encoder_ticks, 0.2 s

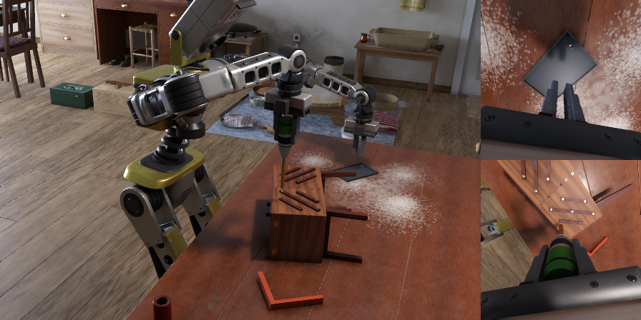R joints 117 33 -94 98 -65 98 -24, 416 -114 336, 0 0 -100, 100 0 0, 37. L joints 72 73 -82 82 -94 79 102, 434 472 84, 0 -1 -100, 100 4 0, 12. Torso joints 386. Base. Camera 987 -1352 885, -45 79 -41, 86 50 2
3384,2421,979,3159,1304,3161,1775,37,2864,2875,1110,2983,980,2951,3205,12,386,0,0,2048

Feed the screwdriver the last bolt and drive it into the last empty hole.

3390,2418,983,3151,1310,3169,1772,0,2913,2872,1047,2947,997,2934,3356,12,380,0,0,2048
